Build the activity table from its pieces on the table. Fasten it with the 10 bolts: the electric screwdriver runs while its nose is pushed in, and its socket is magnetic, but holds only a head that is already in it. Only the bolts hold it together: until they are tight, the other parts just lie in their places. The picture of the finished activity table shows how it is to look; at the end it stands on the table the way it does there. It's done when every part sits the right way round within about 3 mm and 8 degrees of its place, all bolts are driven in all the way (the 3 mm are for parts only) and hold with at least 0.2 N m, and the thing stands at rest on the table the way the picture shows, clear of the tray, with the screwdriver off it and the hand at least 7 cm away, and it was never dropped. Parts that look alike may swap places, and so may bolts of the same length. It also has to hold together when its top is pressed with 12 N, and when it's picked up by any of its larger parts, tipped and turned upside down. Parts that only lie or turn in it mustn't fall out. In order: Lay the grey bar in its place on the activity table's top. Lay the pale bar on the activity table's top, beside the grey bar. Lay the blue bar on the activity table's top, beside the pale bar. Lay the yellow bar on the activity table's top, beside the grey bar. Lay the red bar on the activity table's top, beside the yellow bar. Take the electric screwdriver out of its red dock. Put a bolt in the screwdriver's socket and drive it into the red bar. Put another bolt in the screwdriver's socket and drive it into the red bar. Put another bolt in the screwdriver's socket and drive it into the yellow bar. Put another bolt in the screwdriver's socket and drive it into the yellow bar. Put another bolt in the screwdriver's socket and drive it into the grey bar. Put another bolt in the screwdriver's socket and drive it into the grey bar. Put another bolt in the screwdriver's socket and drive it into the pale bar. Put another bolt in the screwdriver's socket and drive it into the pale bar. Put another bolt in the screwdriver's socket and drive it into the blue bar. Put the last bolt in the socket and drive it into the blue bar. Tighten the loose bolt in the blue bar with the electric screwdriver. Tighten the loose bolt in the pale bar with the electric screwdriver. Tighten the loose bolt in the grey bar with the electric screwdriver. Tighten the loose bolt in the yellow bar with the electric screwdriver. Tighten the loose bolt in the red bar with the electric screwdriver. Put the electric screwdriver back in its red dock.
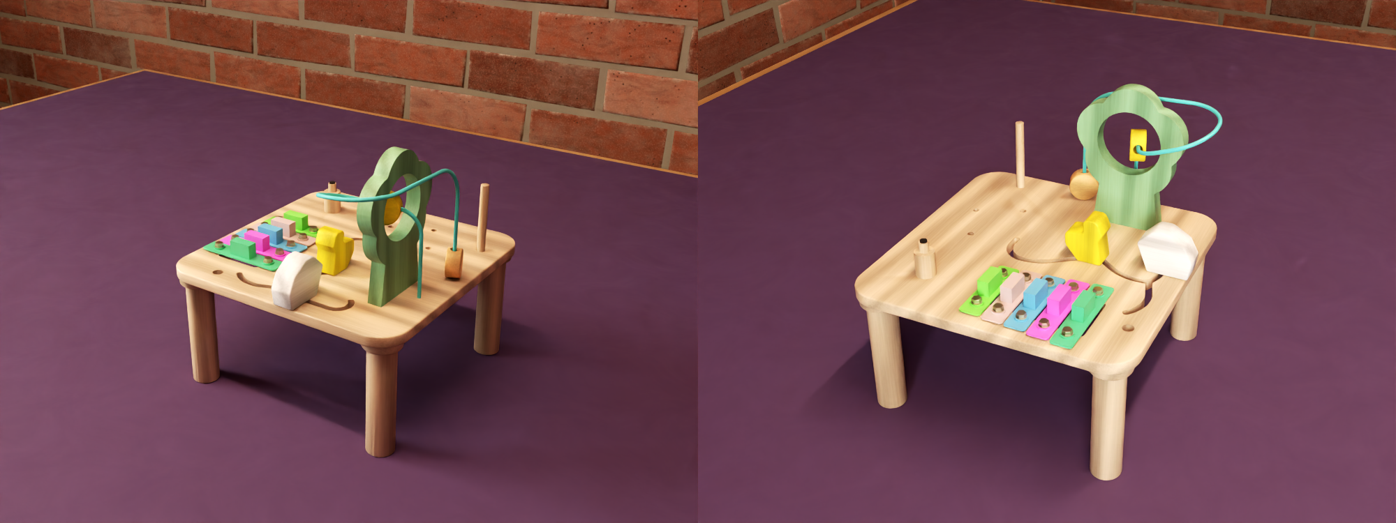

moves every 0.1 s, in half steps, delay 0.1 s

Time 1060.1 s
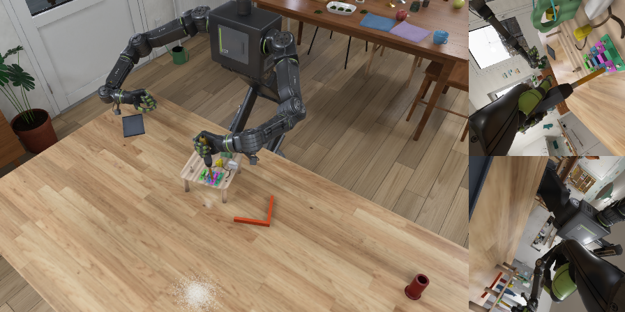C545 R405747567569512428572501569000t517539606i519551608m506543570r490541562l478540556e385712645 L460720467415536462537491408000t565404579i521470571m505472560r489473554l473468560e548715520

L512498501500500509500
L507498501
hold
hold
hold
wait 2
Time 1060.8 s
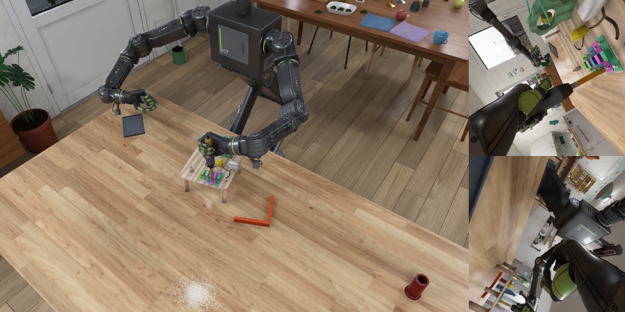C545 R405747567569512428572501569000t517539606i519551608m506543570r490541562l478540556e385712645 L462721466413531462538492408000t565404579i521470571m505472560r489473554l473468560e551718521

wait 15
L500498504
L498500505
L499504503
L501504502
L501502502
L502500504
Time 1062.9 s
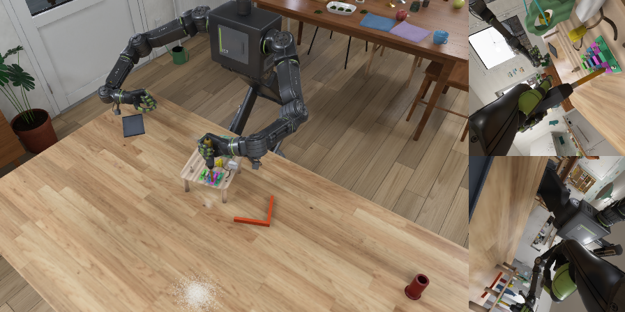C545 R405747567569512428572501569000t517539606i519551608m506543570r490541562l478540556e385712645 L461722467413531462538493408000t565404579i521470571m505472560r489473554l473468560e551718522

L500500504
L499502503
L501502502
L504502498
L503502501
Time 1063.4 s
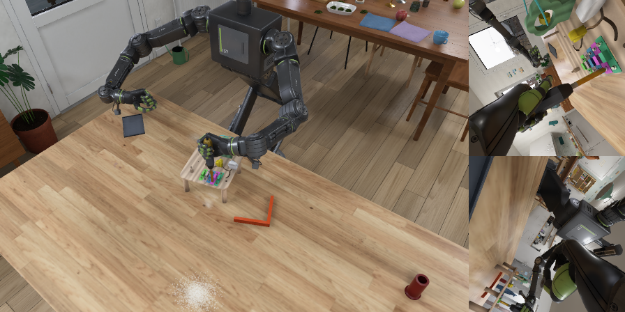C545 R405747567569512428572501569000t517539606i519551608m506543570r490541562l478540556e385712645 L461722467413532462538492408000t565404579i521470571m505472560r489473554l473468560e551718522

L500500504
L500500504
L501500502
hold
L504502503
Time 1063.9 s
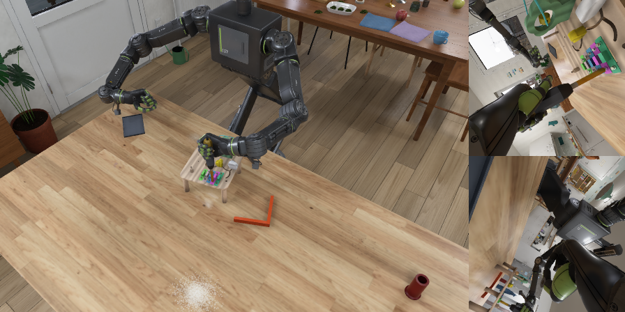C545 R405747567569512428572501569000t517539606i519551608m506543570r490541562l478540556e385712645 L461722467413532462538492408000t565404579i521470571m505472560r489473554l473468560e551718522

hold
L501502502
L499502503
hold
hold
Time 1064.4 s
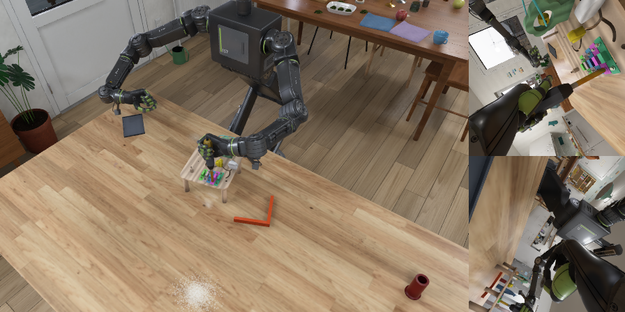C545 R405747567569512428572501569000t517539606i519551608m506543570r490541562l478540556e385712645 L461723467413532462538492408000t565404579i521470571m505472560r489473554l473468560e551718522

hold
hold
L501500502
hold
hold
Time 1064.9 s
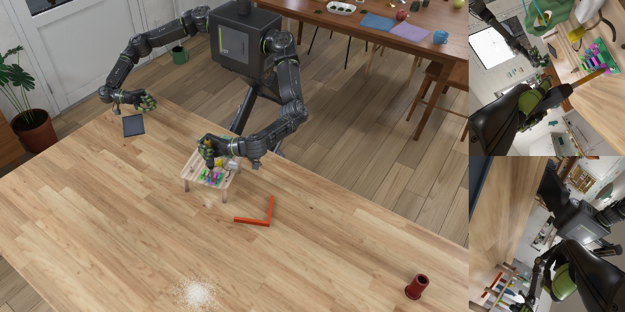C545 R405747567569512428572501569000t517539606i519551608m506543570r490541562l478540556e385712645 L461723467413532462538492408000t565404579i521470571m505472560r489473554l473468560e551718522

hold
hold
hold
hold
hold
